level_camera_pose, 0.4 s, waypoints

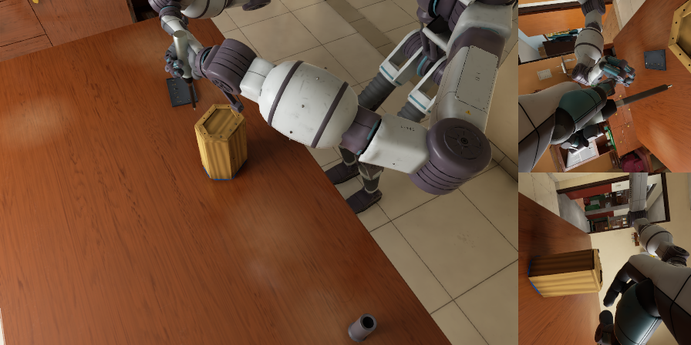R -235 773 846, -30 63 -71, 81 -23 -54, 0, tips 24 43 133, 27 73 135, 9 54 92. L -237 625 701, -91 41 2, -6 -7 -100, 0, tips 84 -118 98, 31 -44 90, 7 -40 74. Base. Camera 1008, 0 83 55, 100 -1 0
R441693461470563429581477446000t500500500i500500500m500500500 L441656425409541502494493400000t500500500i500500500m500500500 B500500500

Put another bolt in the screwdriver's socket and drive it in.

R444696460473581448567477430000t499501500 L450663414410543503494494400000i501499495m500495496 B499500500
